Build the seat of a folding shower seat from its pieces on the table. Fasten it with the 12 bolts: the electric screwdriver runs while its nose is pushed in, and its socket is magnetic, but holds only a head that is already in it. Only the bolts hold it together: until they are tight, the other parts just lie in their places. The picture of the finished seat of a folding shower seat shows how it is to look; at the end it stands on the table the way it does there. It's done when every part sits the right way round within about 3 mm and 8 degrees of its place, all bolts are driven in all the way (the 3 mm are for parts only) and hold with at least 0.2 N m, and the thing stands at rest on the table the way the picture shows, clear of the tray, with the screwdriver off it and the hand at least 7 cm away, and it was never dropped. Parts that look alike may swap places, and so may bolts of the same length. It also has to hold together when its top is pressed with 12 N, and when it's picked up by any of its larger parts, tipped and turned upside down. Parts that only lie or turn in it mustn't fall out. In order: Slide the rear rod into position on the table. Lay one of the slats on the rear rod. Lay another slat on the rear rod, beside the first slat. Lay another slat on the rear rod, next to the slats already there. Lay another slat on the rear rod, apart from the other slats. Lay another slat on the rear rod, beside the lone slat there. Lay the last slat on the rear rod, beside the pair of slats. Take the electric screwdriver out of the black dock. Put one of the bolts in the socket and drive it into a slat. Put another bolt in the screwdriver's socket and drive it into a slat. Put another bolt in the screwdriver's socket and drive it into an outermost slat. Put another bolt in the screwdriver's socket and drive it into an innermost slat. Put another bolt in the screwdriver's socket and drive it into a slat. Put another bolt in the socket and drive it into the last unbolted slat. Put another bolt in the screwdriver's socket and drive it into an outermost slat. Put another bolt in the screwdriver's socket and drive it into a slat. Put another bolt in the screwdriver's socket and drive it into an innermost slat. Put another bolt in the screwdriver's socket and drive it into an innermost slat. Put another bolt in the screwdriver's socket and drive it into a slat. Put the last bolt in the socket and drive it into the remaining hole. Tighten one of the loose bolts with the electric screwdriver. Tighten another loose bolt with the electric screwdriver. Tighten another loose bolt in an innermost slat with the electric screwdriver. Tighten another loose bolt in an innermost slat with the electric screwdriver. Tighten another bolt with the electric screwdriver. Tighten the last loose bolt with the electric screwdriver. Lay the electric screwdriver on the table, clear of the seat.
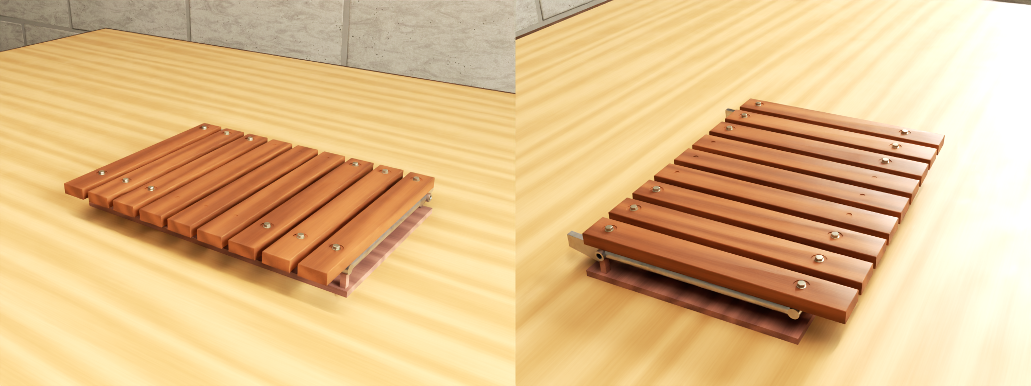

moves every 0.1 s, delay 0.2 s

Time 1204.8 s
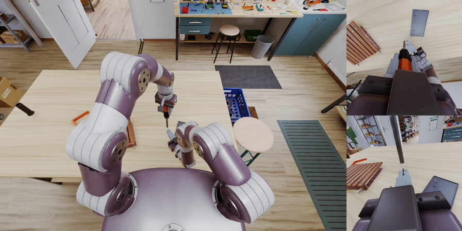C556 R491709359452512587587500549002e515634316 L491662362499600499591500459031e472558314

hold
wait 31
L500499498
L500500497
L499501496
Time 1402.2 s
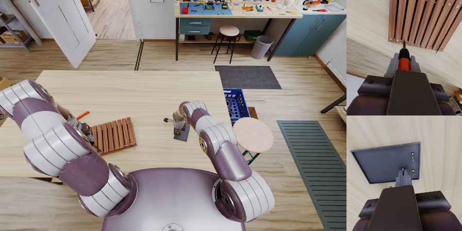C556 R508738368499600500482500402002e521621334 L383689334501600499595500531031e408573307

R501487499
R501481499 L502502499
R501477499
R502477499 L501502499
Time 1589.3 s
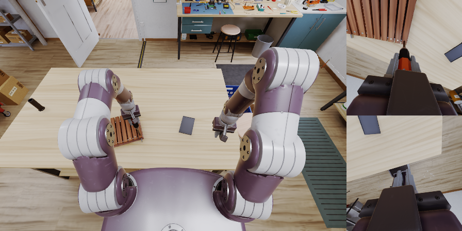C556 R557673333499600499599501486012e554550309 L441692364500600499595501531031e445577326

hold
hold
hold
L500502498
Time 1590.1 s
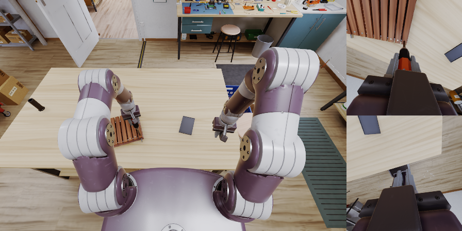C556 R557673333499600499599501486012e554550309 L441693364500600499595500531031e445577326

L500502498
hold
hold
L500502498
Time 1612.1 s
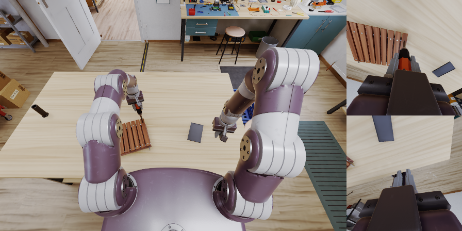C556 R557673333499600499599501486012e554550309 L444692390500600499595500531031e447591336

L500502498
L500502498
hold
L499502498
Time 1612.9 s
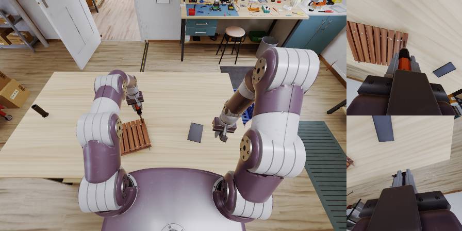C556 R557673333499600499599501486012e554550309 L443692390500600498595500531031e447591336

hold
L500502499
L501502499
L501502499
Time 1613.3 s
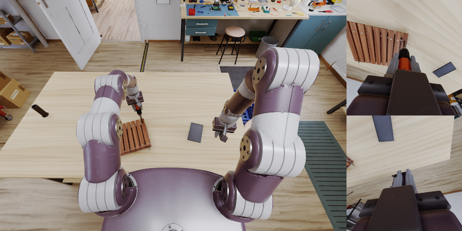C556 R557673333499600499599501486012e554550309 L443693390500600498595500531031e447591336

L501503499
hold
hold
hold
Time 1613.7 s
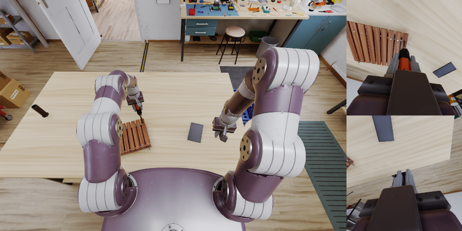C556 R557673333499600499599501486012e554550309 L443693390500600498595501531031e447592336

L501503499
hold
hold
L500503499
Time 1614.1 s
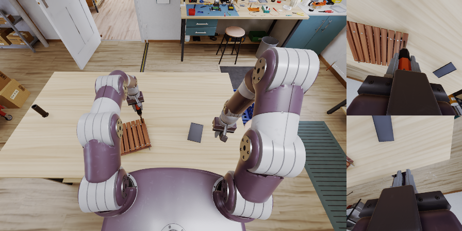C556 R557673333499600499599501486012e554550309 L443693390500600498595501531031e447592337

hold
hold
hold
hold
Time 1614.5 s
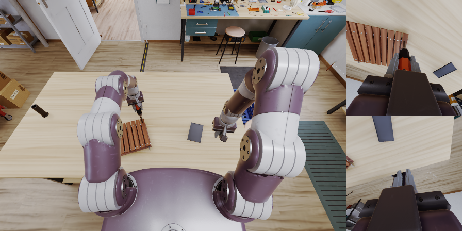C556 R557673333499600499599501486012e554550309 L443693390500600498595501531031e447592337

hold
hold
hold
hold
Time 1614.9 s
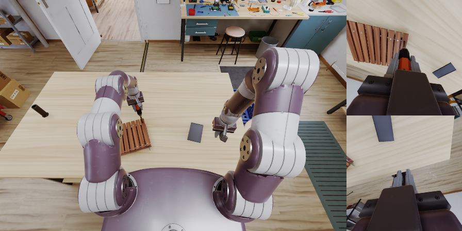C556 R557673333499600499599501486012e554550309 L443693390500600498595501532031e447592337

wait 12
L501501499
L501499498
L500497498
L499496499
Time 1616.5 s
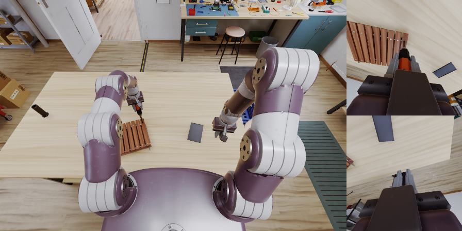C556 R557673333499600499599501486012e554550309 L443693390500600498595501531031e447592336

L497494499
L493491499
L489489499
L485492497
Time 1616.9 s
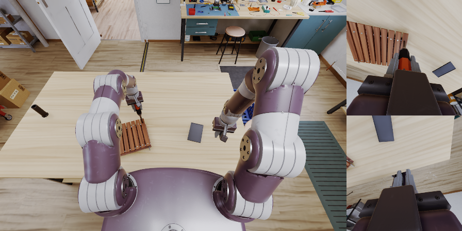C556 R557673333499600499599501486012e554550308 L442691389501600499595499531031e446590335

L484493497
L487495497
L491496498
hold
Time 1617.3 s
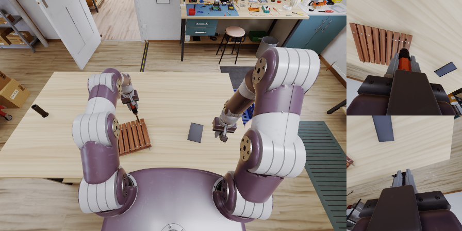C556 R557673333499600499599501486012e554550309 L436689389501600499595500531031e443589335

hold
hold
hold
hold
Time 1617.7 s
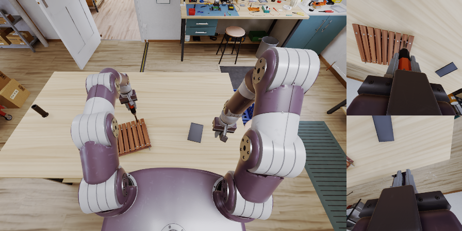C556 R557673333499600499599501486012e554550308 L435689389500600499595500531031e442589334

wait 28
L500499498
L501501497
L501502495
L501503494
L501502495
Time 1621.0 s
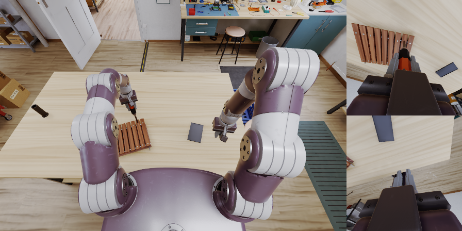C556 R557673333499600499599501486012e554550308 L435690388500600499595500531031e442589334

L501501497
L501500498
L500500498
L500499499
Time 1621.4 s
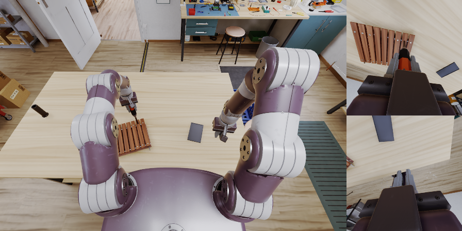C556 R557673333499600499599501486012e554550309 L435692387500600499595500531031e442589334

hold
L500498500
L499498499
L499498498
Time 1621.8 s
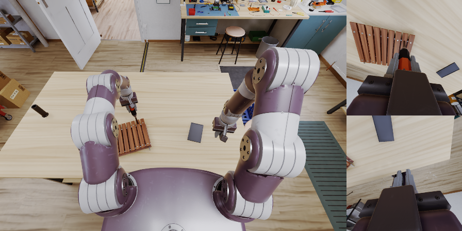C556 R557673333499600499599501486012e554550309 L435692387500600499595500531031e442590335

hold
L500498497
L501499497
L502499498
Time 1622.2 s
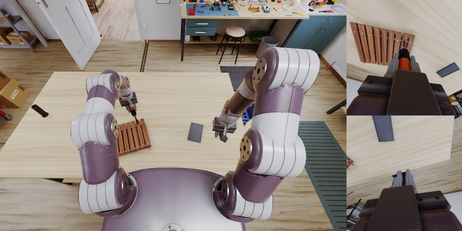C556 R557673333499600499599501486012e554550309 L435692387501600499595500531031e442589334

hold
L502499499
L501498500
hold
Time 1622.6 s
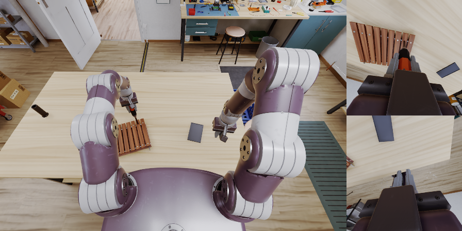C556 R557673333499600499599501486012e554550309 L435692387500600499595500531031e442589334

L500499499
L500500499
L500501499
hold
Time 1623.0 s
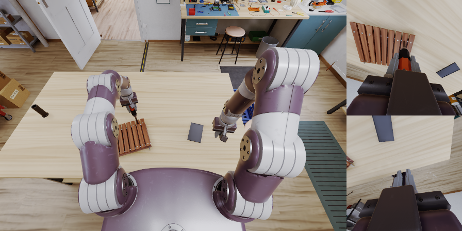C556 R557673333499600499599501486012e554550309 L435693387500600499595500531030e442590335

L500500499
hold
L500501499
hold
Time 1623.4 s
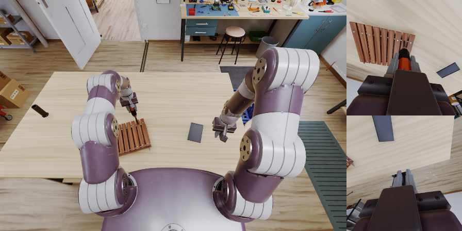C556 R557673333499600499599501486012e554550309 L435693387500600498595500531031e442590335

hold
L500501499
hold
L500501499
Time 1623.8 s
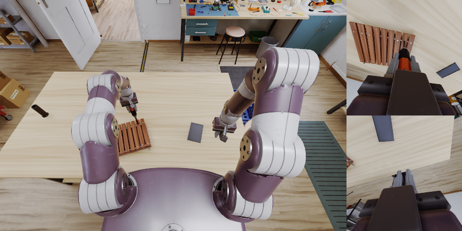C556 R557673333499600499599501486012e554550309 L435693387500600498595500531031e442590335

L500502499
hold
hold
hold
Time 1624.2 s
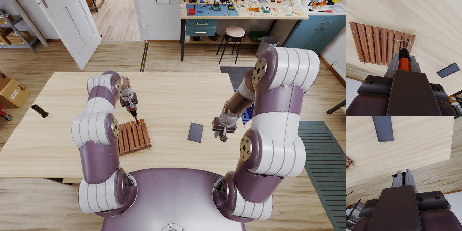C556 R557673333499600499599501486012e554550309 L435693387500600498595500531031e442590335

L500502499
hold
L500502498
hold
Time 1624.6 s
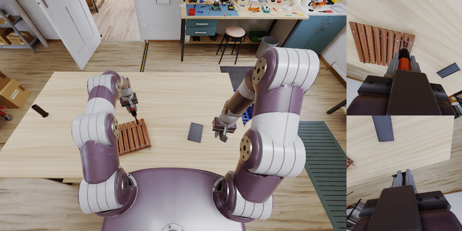C556 R557673333499600499599501486012e554550309 L435693387500600498595500531031e442591335

hold
L500502499
L500503499
hold
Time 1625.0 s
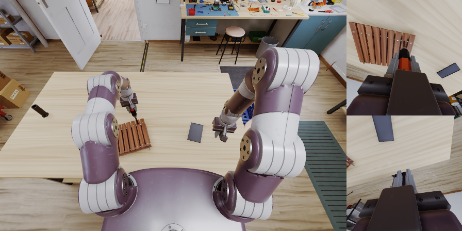C556 R557673333499600499599501486012e554550309 L435693387500600499595500532031e442591335

hold
hold
L501503499
hold
hold
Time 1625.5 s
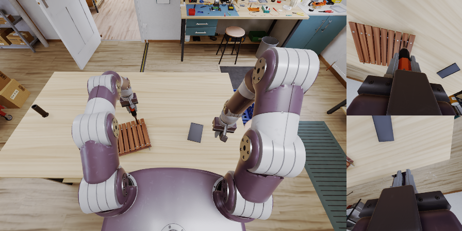C556 R557673333499600499599501486012e554550309 L435693387500600498595500531031e442591335

hold
hold
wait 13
L500502499
L500501499
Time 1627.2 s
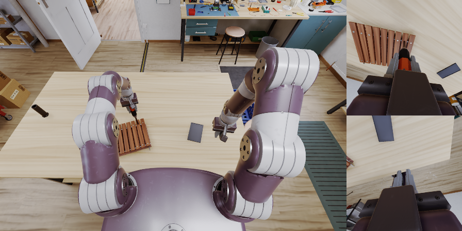C556 R557673333499600499599501486012e554550309 L435694387500600498595501531031e442591335

L500500499
L500498499
L499496498
L498495498
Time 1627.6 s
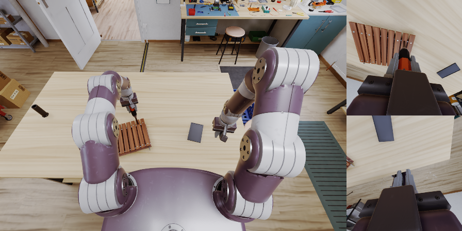C556 R557673333499600499599501486012e554550309 L435693387500600498595500531031e442590335

L494492499
L490489499
L487490498
L485492498500500501500
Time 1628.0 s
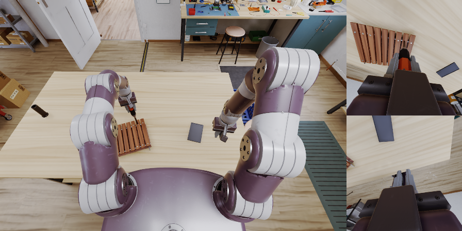C556 R557673333499600499599501486012e554550308 L432691387501600499595500531031e441588334

L486493498
L490495499
L495496499
hold
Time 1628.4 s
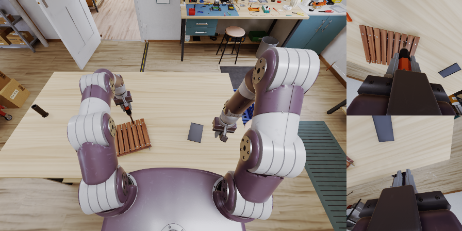C556 R557673333499600499599501486012e554550309 L427689386500600498595500531031e438588333

hold
hold
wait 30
L501500497
L501501495
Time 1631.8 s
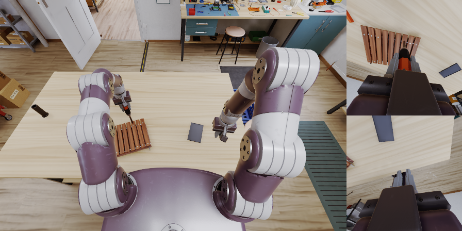C556 R557673333499600499599501486012e554550309 L426688386500600498595501531031e437588333

L502502494
L502503494
L501503496
L501502497
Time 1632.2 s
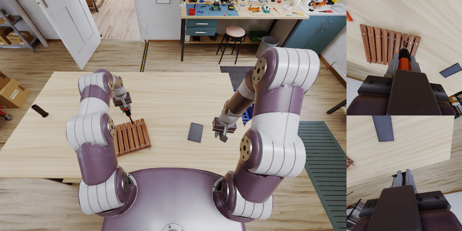C556 R557673333499600499599501486012e554550309 L427690385500600499595501531031e438587333

L500501498
L500500499
hold
L501498500
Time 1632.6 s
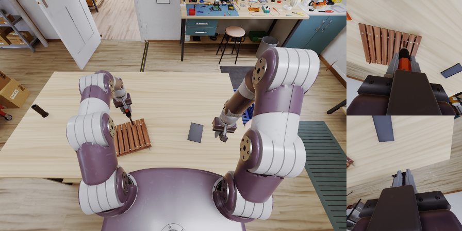C556 R557673333499600499599501486012e554550309 L427692384500600498595501531031e438588333

hold
L499498499
L499498498
L500498497
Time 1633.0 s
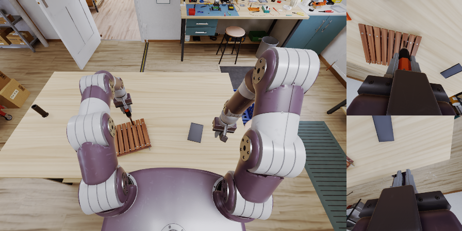C556 R557673333499600499599501486012e554550309 L427692384500600498595500531031e437589333

L501498497
L502498498
hold
hold
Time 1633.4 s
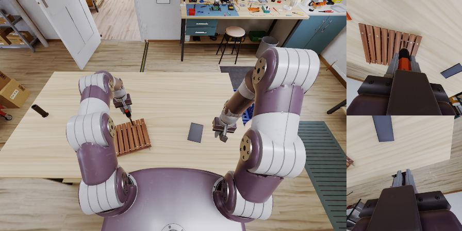C556 R557673333499600499599501486012e554550309 L427692384500600499595501531031e437588333

L501498500
hold
hold
L500499499
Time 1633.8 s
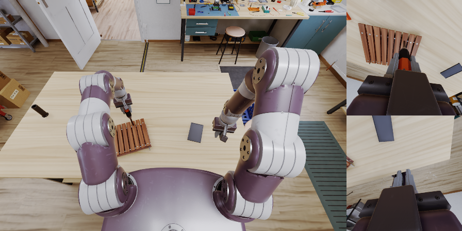C556 R557673333499600499599501486012e554550309 L427692384500600498595501531031e438588333

hold
L499500499
L499501499
hold
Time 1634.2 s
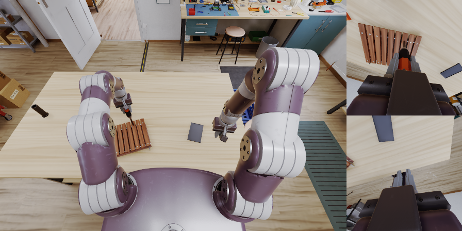C556 R557673333499600499599501486012e554550309 L427692384500600498595500531031e437589333

L500501499
hold
hold
L500500498
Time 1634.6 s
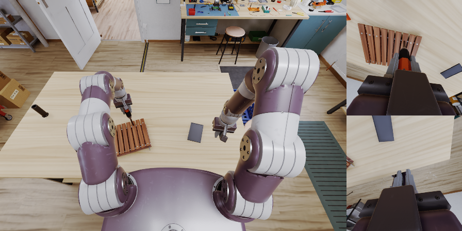C556 R557673333499600499599501486012e554550309 L427692384500600498595500531031e437589333

hold
L500501499
hold
L500501499
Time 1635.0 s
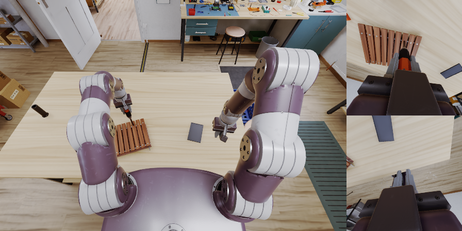C556 R557673333499600499599501486012e554550309 L427692384500600499595500531031e437589334

hold
L500502499
L501502499
hold
